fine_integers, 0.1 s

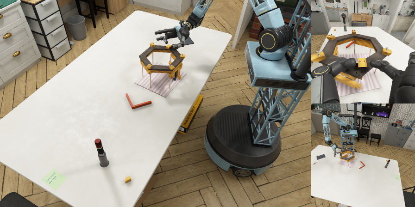R 674 -110 213, 58 75 -32, 79 -61 2, 36, tips 0 -31 158, 30 125 156, 0 28 160, -30 125 156. Base. Camera 581 1306 1154, 9 -67 -73, -99 -13 0
67416,-10962,21304,-19749,-9926,-14385,3585,0,-3069,15779,3034,12505,15646,0,2846,16046,-3034,12502,15650,0,0,0

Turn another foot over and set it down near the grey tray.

67605,-10712,21658,-21754,-11511,-12031,3594,0,-3071,15851,3034,12545,15597,0,2771,16029,-3034,12509,15641,-1,-9,0
